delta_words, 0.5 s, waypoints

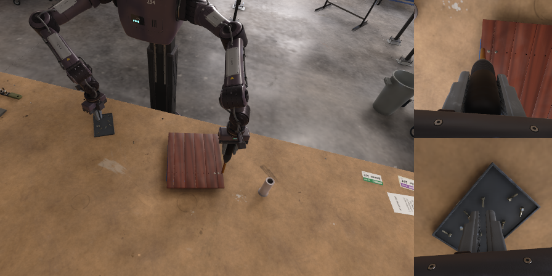R -425 991 896, 0 100 0, 46 0 89, 7. L 192 820 614, 1 100 -2, -100 1 -6, 33. Base. Camera 1038, 10 77 63, 99 -12 0

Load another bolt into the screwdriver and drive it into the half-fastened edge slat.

R down 7 cw 1 open 1 L left 2 down 2 away 6 close 33 B500500500
